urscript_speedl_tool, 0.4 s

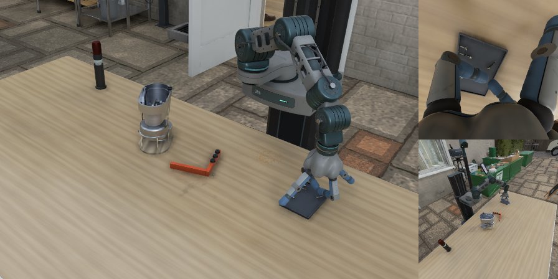R 347 866 1051, 0 100 0, 44 0 -90, 5, tips 0 -12 127, 124 0 138, 0 12 127, -124 0 138. Base. Camera 888, 2 54 84, 100 -3 0

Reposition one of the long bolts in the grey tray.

speedl(in_tool([0.006, -0.006, 0.017, 0.00, 0.00, 0.00]), a=5)
rq_move(246)
set_thumb([0.000, 0.000, 0.000])
set_index([0.000, 0.000, 0.000])
set_middle([0.000, 0.000, 0.000])
set_ring([0.000, 0.000, 0.000])
set_base([0.000, 0.000, 0.000])
